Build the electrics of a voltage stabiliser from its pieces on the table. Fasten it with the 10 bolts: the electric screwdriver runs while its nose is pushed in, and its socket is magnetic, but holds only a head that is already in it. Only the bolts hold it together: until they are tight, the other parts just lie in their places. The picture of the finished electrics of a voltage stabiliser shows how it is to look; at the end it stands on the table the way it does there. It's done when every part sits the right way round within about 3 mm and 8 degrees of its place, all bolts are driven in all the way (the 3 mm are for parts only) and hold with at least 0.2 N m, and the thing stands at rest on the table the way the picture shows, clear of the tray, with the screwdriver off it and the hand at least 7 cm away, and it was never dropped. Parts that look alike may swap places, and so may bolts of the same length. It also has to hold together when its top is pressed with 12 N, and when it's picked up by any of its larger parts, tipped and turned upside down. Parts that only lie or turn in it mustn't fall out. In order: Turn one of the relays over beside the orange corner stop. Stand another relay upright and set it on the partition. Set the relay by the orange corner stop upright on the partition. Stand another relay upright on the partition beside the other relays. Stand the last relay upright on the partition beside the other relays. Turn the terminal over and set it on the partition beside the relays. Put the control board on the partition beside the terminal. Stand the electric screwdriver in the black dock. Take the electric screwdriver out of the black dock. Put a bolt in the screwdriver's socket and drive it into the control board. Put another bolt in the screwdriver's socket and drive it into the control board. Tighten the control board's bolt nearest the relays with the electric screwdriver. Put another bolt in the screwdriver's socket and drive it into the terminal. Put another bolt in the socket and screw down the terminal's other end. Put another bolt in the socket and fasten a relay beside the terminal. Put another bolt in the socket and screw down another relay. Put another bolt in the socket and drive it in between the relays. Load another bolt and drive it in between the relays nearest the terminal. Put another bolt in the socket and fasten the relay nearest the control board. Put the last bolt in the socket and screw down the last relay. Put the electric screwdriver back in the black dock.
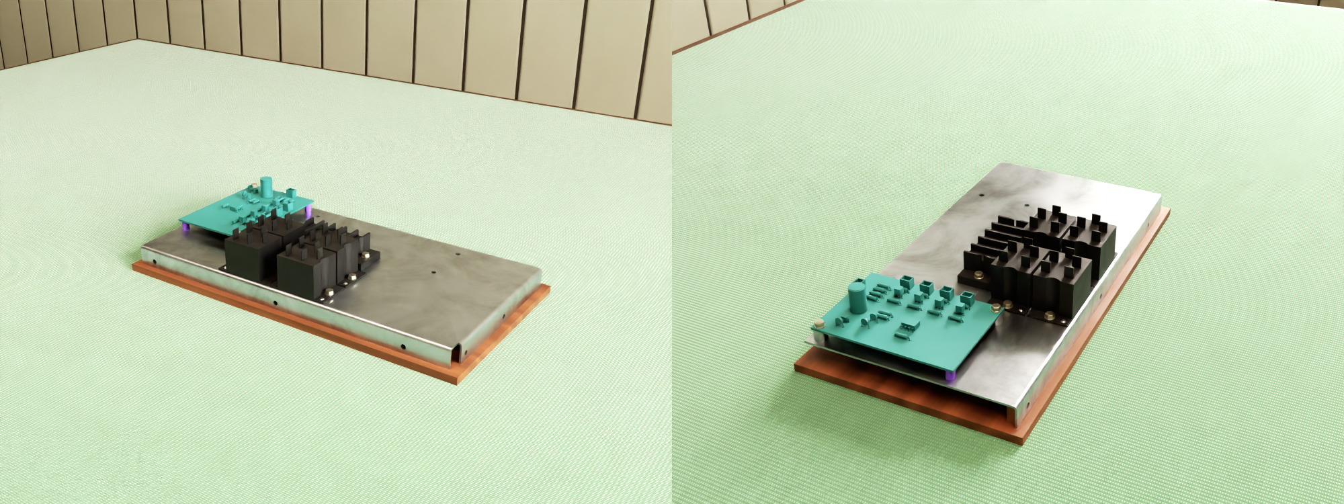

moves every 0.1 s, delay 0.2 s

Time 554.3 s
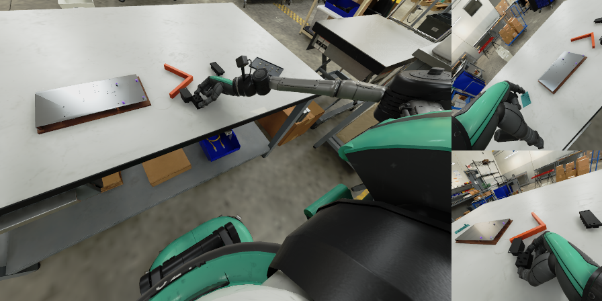C559 R492596358428557460452502588015t516526624i516567625m507545563r490543556l479542551e602539309 L383529279500600501524501403072t515512623i516395624m506457576r491460568l479462564e386526184 E470547

hold
hold
Rt501513497i501487496 Lt500498501i499506502
Rt500505499i500495499 Lt500493501i499512501
Rt500499500i501500500 Lt500488501i500515501
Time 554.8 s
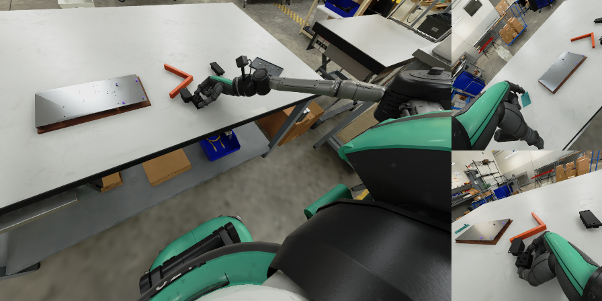C559 R492596358428557460452502588015t516526624i516567625m507545563r490543556l479542551e602539309 L383529279500600501524501403072t515512623i516395624m506456574r490460567l478461560e386526184 E470547

Rt500499500i501501500 Lt500486501i500511500
Rt500499500i500502500 Li500510500
Rt500498500i500502500 Li500512500
Rt500496500i500503500 Lt500497498i500510500
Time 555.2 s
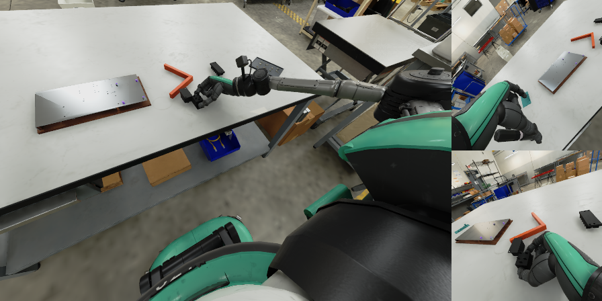C559 R492596358428557460452502588017t515524624i516568625m507545563r490543556l479542551e602539309 L383529279500600501524501403053t515501626i515410625m506456574r490460567l478461560e386526184 E470547

Rt500497500 Lt500492499i500504500
Lt500489500i500502500
Lt500497500i500505499
Lt500487499i501517497m500500498r500499498l501500498
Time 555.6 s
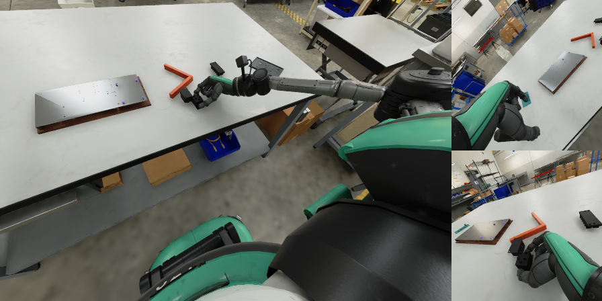C559 R492596358428557460452502588022t515521624i516571625m507545563r490543556l479542551e602539309 L383529279500600501524501403039t515493624i515422626m506456574r490460567l478461560e386526184 E470547

Lt502473495i504529492m500500497r500500497l501500497
R500499500 Lt500498500i500494501m500500501r500499500l500501500
R503492501 Li498484503m500500502r500500501
R507482504 Ll500500502
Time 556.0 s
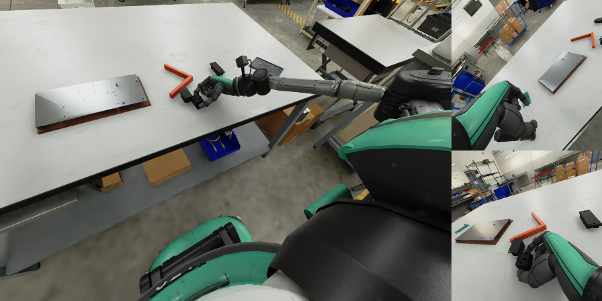C559 R492596358428557460452502588022t515521624i516572625m507545563r490543556l479542551e602539309 L383529279500600501524501403014t516476623i517439622m506456573r490460565l479460558e386526184 E470547

R511471505502499497500i500501500m500499504r500499502l500499503 L506502504
R513463504504497492500t500499500m500499507r500498506 L515506510500499500500
R516457503507496488500m500498507r500500505l500498506 L523511517
R519455502509495486500i499501500m500500506r500499503 L528514522500498500500
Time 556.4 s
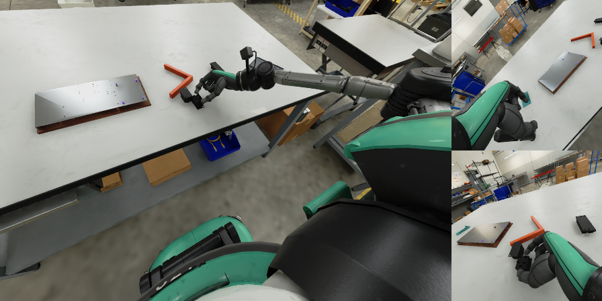C559 R495589359429558460452502588022t515521624i516572625m507544564r490542557l478541552e604536308 L384529280500600501524501403029t515483624i515423625m506456574r490460566l479461560e386526184 E470547

R520457501510494485500m500500504r500500502l500500503 L534516525500498500500
R520459500511494484500m500501503r500500502l500500502 L539518528500498500500
R520461499511494484500r500500502 L542519530500498500500
R519462497511494484500r500500502 L543518531500497500500e500504539
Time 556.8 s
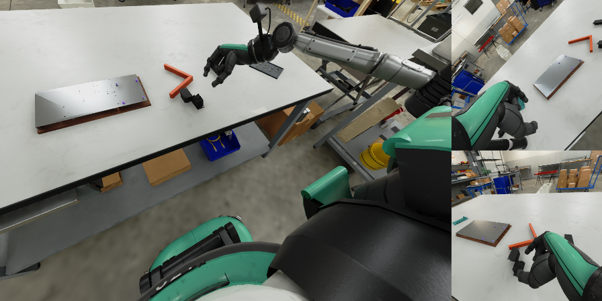C559 R503572360445575464447502585023t515520624i515573625m507543572r490541562l478540557e608529304 L395535289500600501526501404029t515484624i515423625m506456574r490460566l479461560e384528192 E470547

R519462497511494485500r500500502l501500501 L544518530501497500500
R519461497512494485500r500500502 L544517529501497500500
R519461497512494485500r500499501 L543519529500497500500
R518459496512494485500r500499501 L542519531500497500500
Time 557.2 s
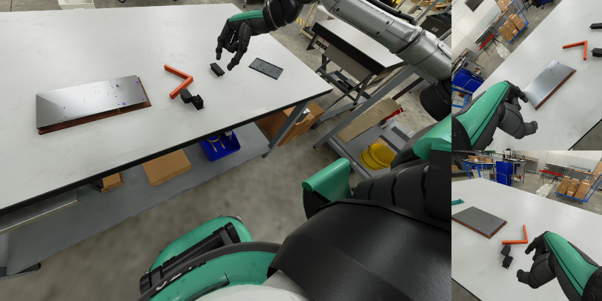C559 R511559360463589473442501581024t515520624i515574625m507544574r490541564l478540559e610526302 L411542300500600500530500404029t515484624i515423625m506456574r490460566l479461560e384531209 E470547

R518459496512494486500 L541520531500497500500e514504545
R518461495511494488500 L540520532500497500500
R517465495509495490500 L540519532501497500500
R515470496507496492500e498490501 L540518531501497500500
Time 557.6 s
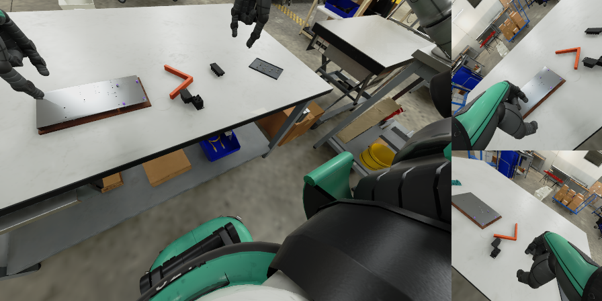C559 R521541359487599489436500577024t515520624i515574625m507544574r490540566l479540559e609523302 L431551314500600500534500406029t515484624i515423625m506456574r490460566l479461560e389533228 E470547

R510481497504497495500 L541518530501496500500
L541518530501496500500
R501501500500499499500 L541520530500497500500
L540519531501497500500
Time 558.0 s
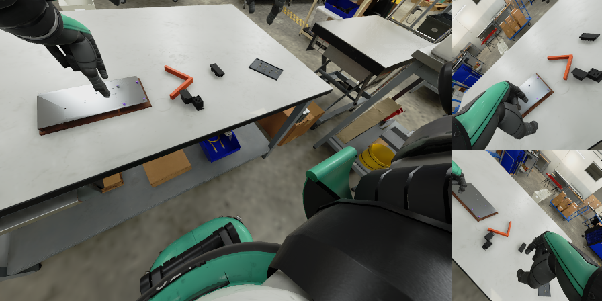C559 R527530359498600500432499573024t515520624i515574625m507544574r490540566l479540559e609522303 L448560328500600500539500408029t515484624i515423625m506456574r490460566l479461560e399536246 E470547

L540519530501497500500e535502532
R500499499e500500500 L541519530501497500500
L541519530
L540517530501498500500
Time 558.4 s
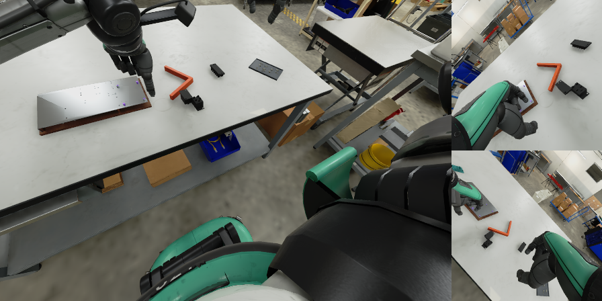C559 R528529358499600500431500572024t515520624i515574625m507544574r490540566l479540559e609521303 L465567340500600500543500410029t515484624i515423625m506456574r490460566l479461560e414537260 E470547

L537519526500498500500e540494520
L532517524501498500500e537485517
L525516521501498500500
L520515516
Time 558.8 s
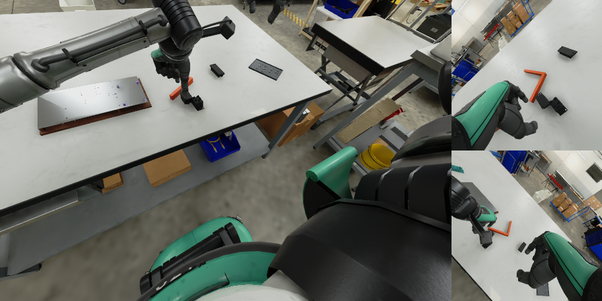C559 R528529358499600500431499572024t515520624i515574625m507544574r490540566l479540559e608521303 L482576352499600500546500411029t515484624i515423625m506456574r490460566l479461560e432536270 E470547

L513517509501499499500e518505504
L505517504
L500512501
L499505500
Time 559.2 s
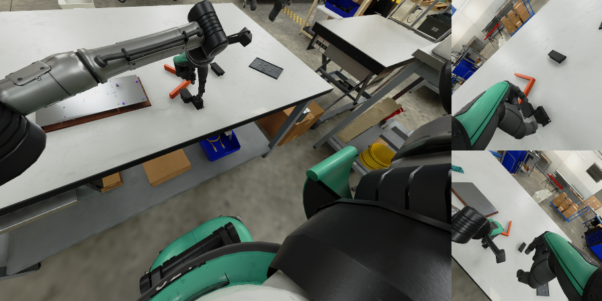C559 R528529358499600500431499572024t515520624i515574625m507544574r490540566l479540559e608521303 L491582358499600500548500412029t515484624i515423625m506456574r490460566l479461560e445534273 E470547

hold
hold
hold
hold
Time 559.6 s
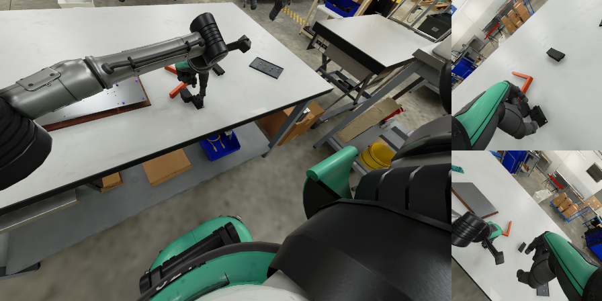C559 R528529358499600500431500572024t515520624i515574625m507544574r490540566l479540559e609521303 L492585359500600501548501412029t515484624i515423625m506456574r490460566l479461560e445535273 E470547

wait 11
Lt500499500
L500505500500499500500t500496500i500503500
L500512499500497500500t500491499i501509499m500500498r500500498l500500498
L500516499500496500500t501485498i502515498m500500497r500500497l501500497
L499516499500495500500t500502500i500498500m500500501r500500501l501500500
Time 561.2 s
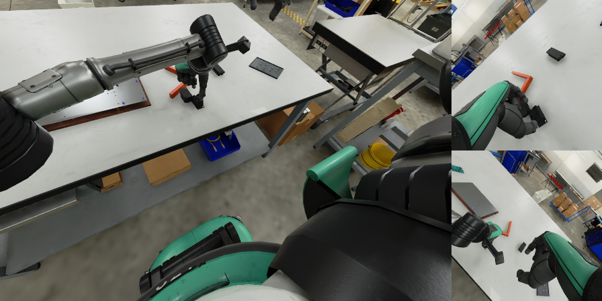C559 R528529358499600500431499572024t515520624i515574625m507544574r490540566l479540559e609521303 L492587359500600501549501413026t515482624i515425625m506456574r490460566l479461560e445536273 E470547

L499514499500496500500m500500502l500500502
L500511499500497500500t499510501r500500502l500500502
L500507500
Lt500501500
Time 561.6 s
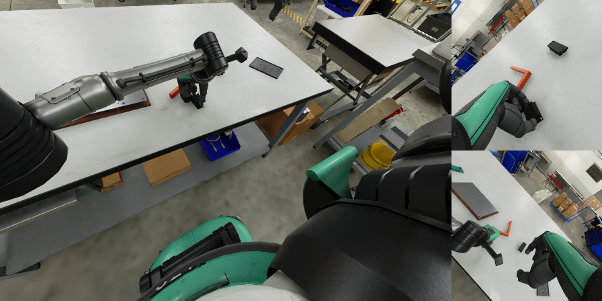C559 R528529358499600500431500572024t515520624i515574625m507544574r490540566l479540559e608521303 L491593358500600500554500416024t515480624i515426625m506456574r490460566l479461560e447539273 E470547

hold
Lt500495500i500502500
Lt500495500i500504500
Lt500495500
Lt500496500i500504500
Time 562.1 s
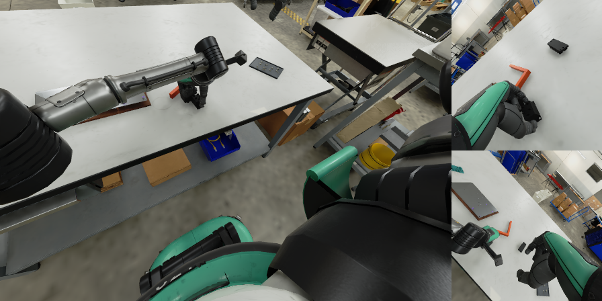C559 R528529358499600500431500572024t515520624i515574625m507544574r490540566l479540559e609521303 L491594358500600500555500416026t515481624i515425625m506456575r490460566l479461560e448540273 E470547

Lt500496500i500504500
Li500504500
Lt500499500i500504500
L500500500i500501500
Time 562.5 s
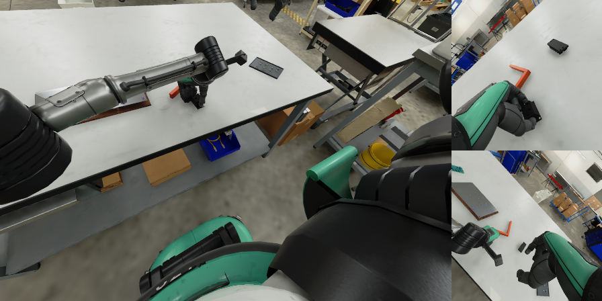C559 R528529358499600500431500572024t515520624i515574625m507544574r490540566l479540559e609521303 L491594358500600501555500416018t515476624i515430625m506456574r490460566l479461560e448540273 E470547

Lt501492498i501507498m500500498r500500499l500500499
Lt501485496i501513496m500500497r500500497l500500497
Lt501483496i502515496m500500497l501500497
Lt501484496m500500497r500500497
Lt501484496i502515496m500500497r500500497l501499497
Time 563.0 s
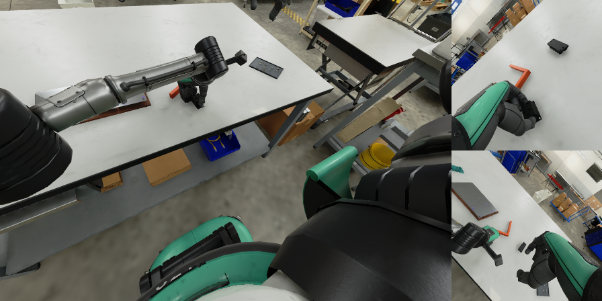C559 R528529358499600500431500572024t515520624i515574625m507544574r490540566l479540559e609521303 L491594358500600501555500416015t515474624i516433625m506456573r490460565l479461559e448540273 E470547

Lm500500497
Lm500500497r500500497l500500498
Lt502484496m500500497r500499497l500500498
Lm500500497l500500498
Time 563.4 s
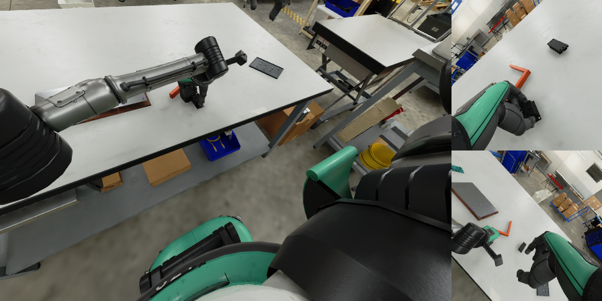C559 R528529358499600500431500572024t515520624i515574625m507544574r490540566l479540559e609521303 L491594358500600501555500416014t515473624i515433625m507456569r490460561l479460555e448540273 E470547

Lm500500497r500499498l500499498
Lm500500497r500499498l500499498
Lm500499498
Lr499499499l500499499
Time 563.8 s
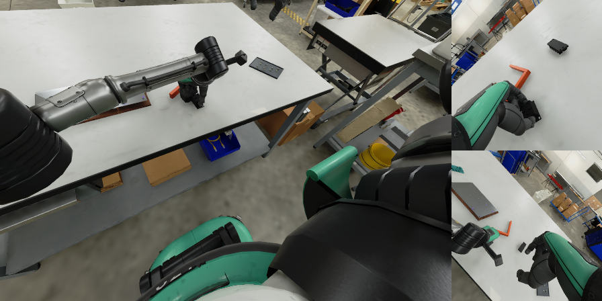C559 R528529358499600500431500572024t515520624i515574625m507544574r490540566l479540559e609521303 L491594358500600501555500416014t515473624i515433625m507456565r490459558l479460553e448540273 E470547

Lm500499499r499499499
hold
Lr500499499
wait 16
L500493499
L500484499
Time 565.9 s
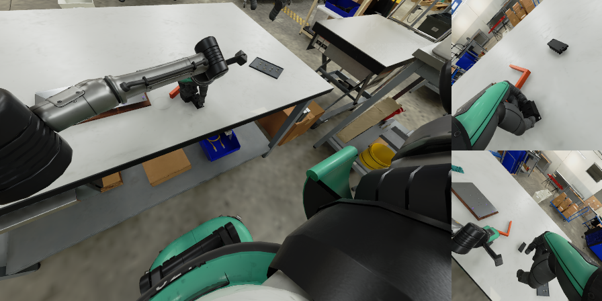C559 R528529358499600500431500572024t515520624i515574625m507544574r490540566l479540559e609521303 L491594358500600501555500416015t515473624i515433625m507455563r490457556l478458551e448540273 E470547

L500474499
L500469499e498483502
L500466499
L499466499
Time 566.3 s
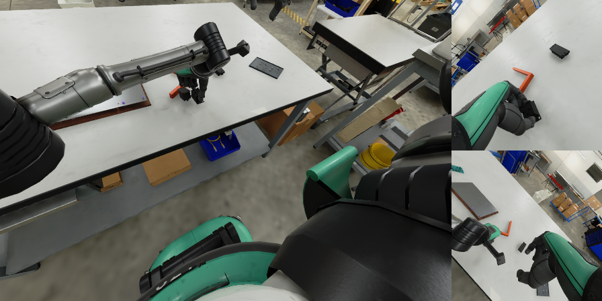C559 R528529358499600500431500572024t515520624i515574625m507544574r490540566l479540559e609521303 L491587358500600501555501416015t515473624i515433625m507455563r490457556l478458551e447538273 E470547

L499476500
L499489500
hold
hold
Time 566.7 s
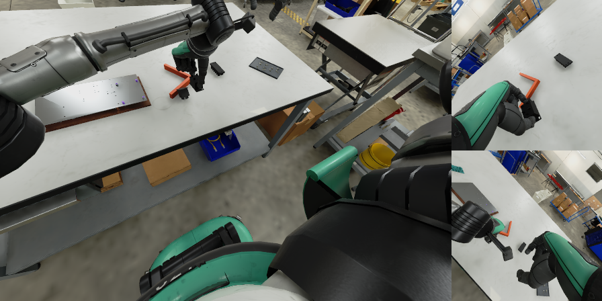C559 R528529358499600500431499572024t515520624i515574625m507544574r490540566l479540559e609521303 L491575358500600501555501416014t515473624i515433625m507455563r490457556l478458551e446531274 E470547

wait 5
B501500500
B506500500
B514500500
B522500500
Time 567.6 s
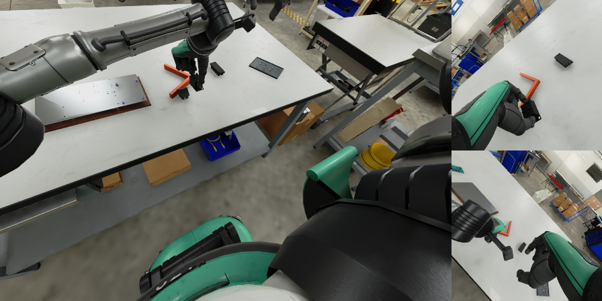C559 R528529358499600500431500572024t515520624i515574625m507544574r490540566l479540559e608521303 L491575358500600501555500416014t515473624i515433625m507455563r490457556l478458551e446531274 E470547

B528499500
B532499501
B533499501
B531500500
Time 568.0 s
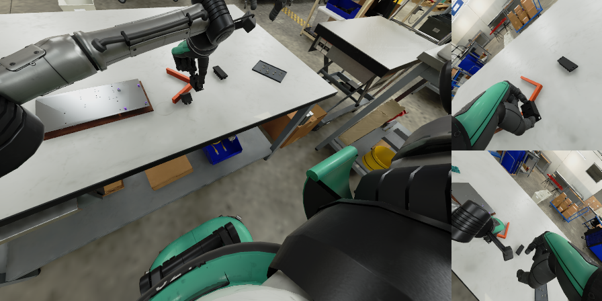C559 R528529358499600500431499572024t515520624i515574625m507544574r490540566l479540559e609521303 L491575358500600501555501416014t515473624i515433625m507455563r490457556l478458551e446531274 E470547

B527500500
B521500500
B514499500
hold
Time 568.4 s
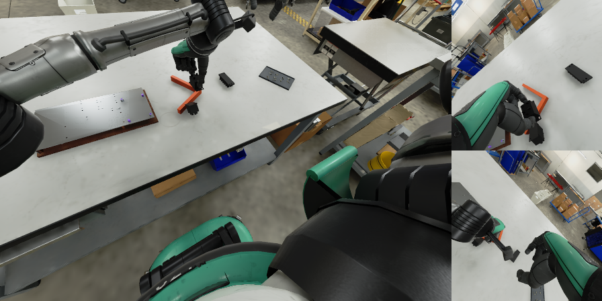C560 R528529358499600500431500572024t515520624i515574625m507544574r490540566l479540559e608521304 L491575358500600500555500416014t515473624i515433625m507455563r490457556l478458551e446531274 E470547

hold
hold
hold
hold
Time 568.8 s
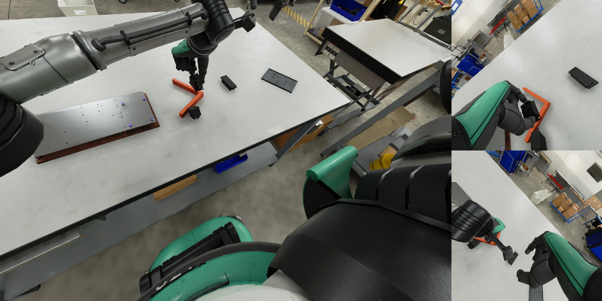C560 R528529358499600500431500572024t515520624i515574625m507544574r490540566l479540559e608521303 L491575358500600500555500416014t515473624i515433625m507455563r490457556l478458551e446531273 E470547

hold
hold
hold
hold
